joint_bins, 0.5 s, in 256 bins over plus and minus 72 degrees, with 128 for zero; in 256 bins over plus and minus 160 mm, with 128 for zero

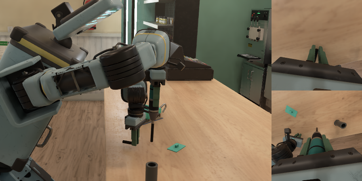R joints 142 36 -94 106 -70 94 -110, 468 -147 261, 0 0 -100, 1 -100 0, 36. L joints 103 19 -88 108 73 -91 -120, 416 21 29, 0 -1 -100, -48 -88 1, 12. Torso joints 362. Base. Camera 303 -1183 578, 9 96 -26, 100 -9 2

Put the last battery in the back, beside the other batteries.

128 128 128 128 128 128 128 0 131 143 136 135 138 120 163 17 129 128 128 128
